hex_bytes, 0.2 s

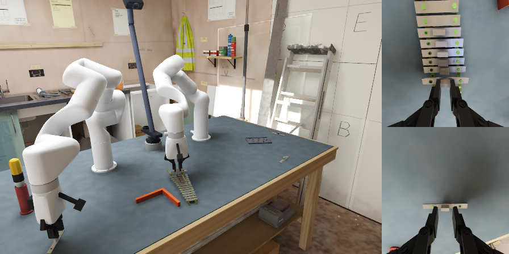R -449 558 688, 0 100 0, 3 0 -100, 27. L -78 559 1113, 0 100 0, -98 0 -22, 17. Camera 613, -1 31 95, 100 2 0

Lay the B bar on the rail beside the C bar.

800800800800800800B2A80A80C851800800800E73
